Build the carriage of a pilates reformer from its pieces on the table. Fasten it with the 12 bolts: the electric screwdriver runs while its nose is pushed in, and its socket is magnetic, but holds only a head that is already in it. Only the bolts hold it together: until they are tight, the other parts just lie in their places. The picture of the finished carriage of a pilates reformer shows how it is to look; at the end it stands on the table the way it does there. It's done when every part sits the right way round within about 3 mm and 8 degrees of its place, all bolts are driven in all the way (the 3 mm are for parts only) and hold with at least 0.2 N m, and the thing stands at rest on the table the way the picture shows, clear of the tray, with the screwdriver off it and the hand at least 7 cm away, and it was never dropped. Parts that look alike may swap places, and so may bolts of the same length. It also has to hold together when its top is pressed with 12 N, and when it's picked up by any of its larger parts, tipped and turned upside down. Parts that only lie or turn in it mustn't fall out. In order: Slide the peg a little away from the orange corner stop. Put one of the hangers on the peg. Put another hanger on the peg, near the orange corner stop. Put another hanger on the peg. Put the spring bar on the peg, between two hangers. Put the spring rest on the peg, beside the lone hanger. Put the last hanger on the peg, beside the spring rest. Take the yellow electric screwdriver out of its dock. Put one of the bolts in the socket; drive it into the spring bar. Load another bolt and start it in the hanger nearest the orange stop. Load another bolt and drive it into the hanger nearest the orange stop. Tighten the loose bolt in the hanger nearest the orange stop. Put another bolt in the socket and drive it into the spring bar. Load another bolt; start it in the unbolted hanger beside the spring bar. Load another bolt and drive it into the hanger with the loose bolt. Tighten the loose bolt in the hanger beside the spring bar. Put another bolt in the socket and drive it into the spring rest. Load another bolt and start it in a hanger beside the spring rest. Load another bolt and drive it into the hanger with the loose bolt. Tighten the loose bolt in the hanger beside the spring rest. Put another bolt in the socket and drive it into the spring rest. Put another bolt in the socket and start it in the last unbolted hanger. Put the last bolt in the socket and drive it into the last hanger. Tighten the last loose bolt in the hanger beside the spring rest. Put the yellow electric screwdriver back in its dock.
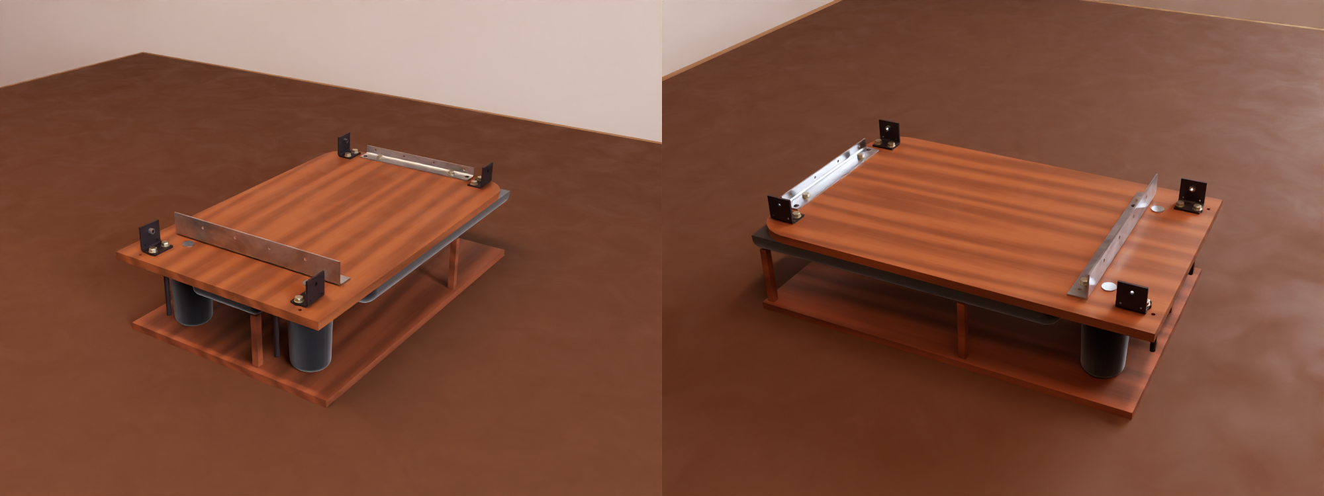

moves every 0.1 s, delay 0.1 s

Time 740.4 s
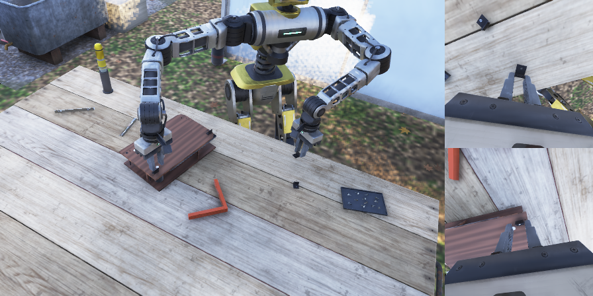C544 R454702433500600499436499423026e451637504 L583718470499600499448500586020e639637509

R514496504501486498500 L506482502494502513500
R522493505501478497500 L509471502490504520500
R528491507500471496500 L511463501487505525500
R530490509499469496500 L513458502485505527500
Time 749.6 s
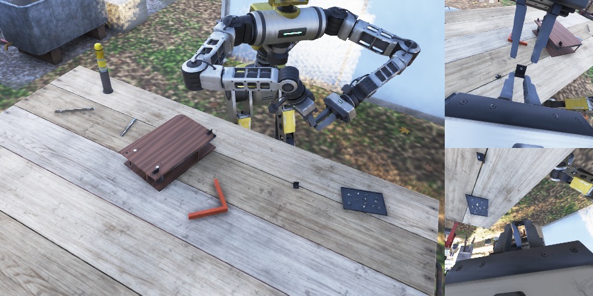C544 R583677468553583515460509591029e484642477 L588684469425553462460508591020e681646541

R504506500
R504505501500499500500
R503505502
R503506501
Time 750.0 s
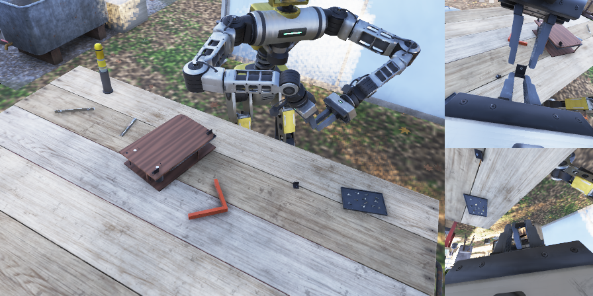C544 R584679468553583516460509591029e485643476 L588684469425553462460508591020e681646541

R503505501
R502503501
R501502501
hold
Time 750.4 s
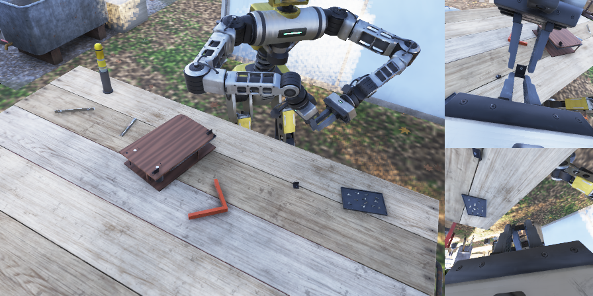C544 R585681469553583516460509591029e486644476 L588684469425553462460508591020e681646541

hold
R500500500500500500485
hold
hold
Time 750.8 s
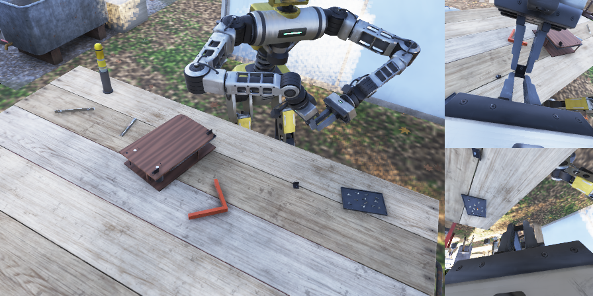C544 R585681469553583516460509591019e486644476 L588684469425553462460508591020e681646541

hold
R500499500500500500493
R500499500500500500504
hold
R500500500
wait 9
L500500500500500500515
L500500500500500500510
hold
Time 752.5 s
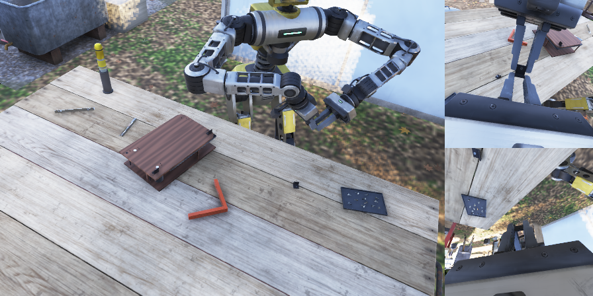C544 R585681469553583516460509591019e486644476 L588684469425553462460508591033e681646541

hold
hold
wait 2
L505496503
L511492506
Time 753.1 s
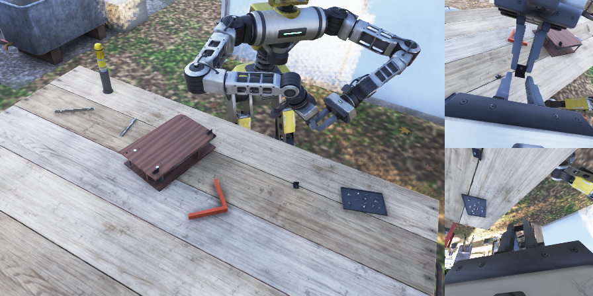C544 R585681469553583516460509591019e486644476 L589683470425554462460508591030e681646542

L515489508
L515489508
R493501499501502501500 L515493507504498500500
R482503499502504503500 L515499506509495499500
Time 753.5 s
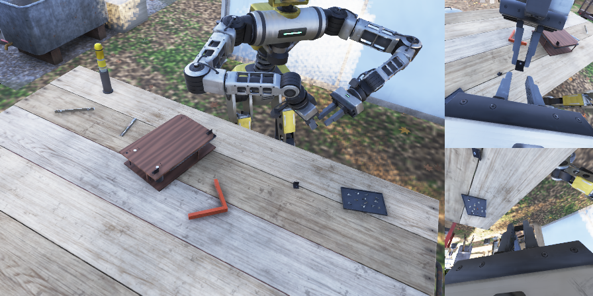C544 R584681468553583515461508592019e485644477 L596679473425554462458506591030e685644548

R468504498502506504500 L518503507515491497500
R455504496503507506500 L524506510521487496500
R449505496504508507500 L528506512523485495500
R450506497504509507500 L529505513523483495500
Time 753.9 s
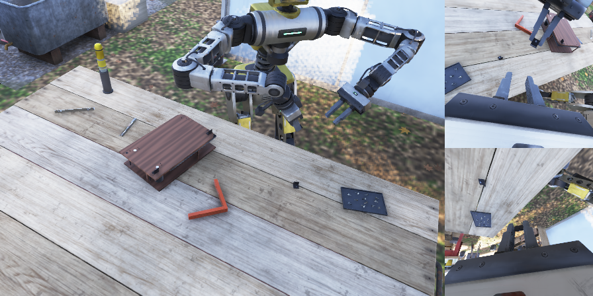C544 R566683467548587514470501595019e472643483 L606681478435568467443484580030e687638552

R450506498503509507500 L529504514522482494500e504482510
R449505498503509507500 L529505514521481494500
R447505497503509506500 L529505513519480493500
R446506497503509506500 L530505513519480493500
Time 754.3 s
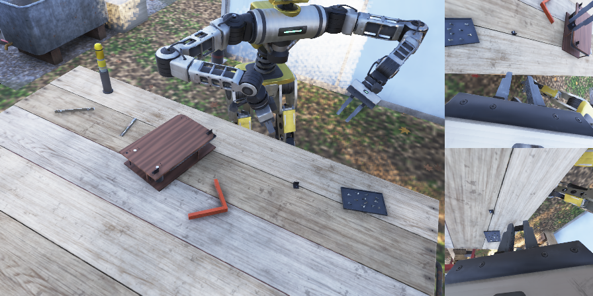C544 R547685466542590511483496598019e462640491 L617683483448581473423469556030e688632555

R445505497503510507500 L530503512518479492500
R446504498503510507500 L531504512517478492500
R448504498502509506500 L531505513516478491500
R450505498502509507500 L531505513514477490500e500490505
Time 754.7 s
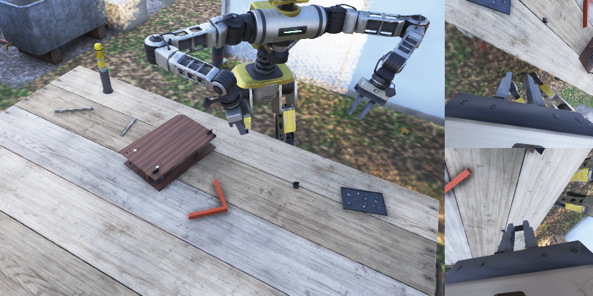C544 R520687464534594509500490600019e448636508 L632685490467593483406470515030e689628559

R450504497502510507500 L531505513513476490500
R450502496502510506500 L531504513512476490500
R449502497501510506500 L532503513511476489500
R447503497501510507500 L532504514510476488500
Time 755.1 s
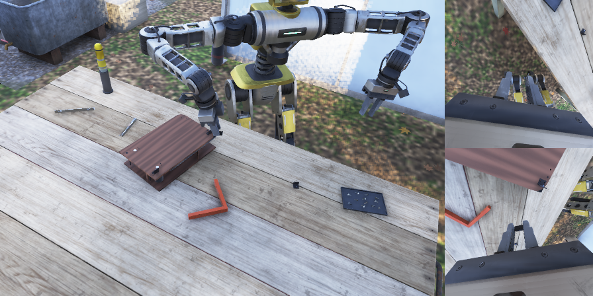C544 R498689463526596507516489598019e443634519 L646687496487599492404485475030e690625562

R447505498501510506500 L526503512508480489500
R449506500501510506500e494498520 L519502509505485492500
R448505500501511506500 L510501505503491495500e499496501
R448504499500511506500 L504500502
